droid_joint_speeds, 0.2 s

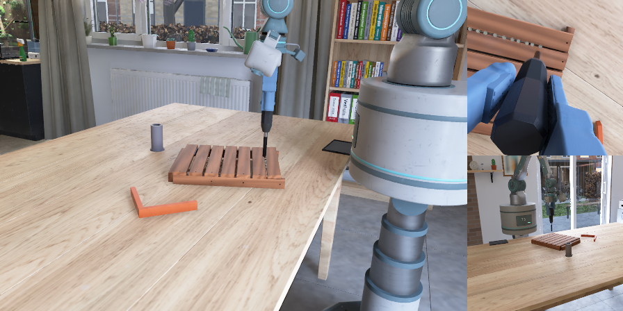R joints -27 26 133 -1 19 8, 377 173 211, 2 1 -100, -31 95 0, 29. Torso joints 285. Base. Camera 65 1122 405, 37 -87 -32, -92 -40 3

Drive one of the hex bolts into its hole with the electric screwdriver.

[0.01, 0.07, 0.00, 0.00, -0.06, 0.00, 1.00, 0.000, 0.000, 0.000, 0.00]
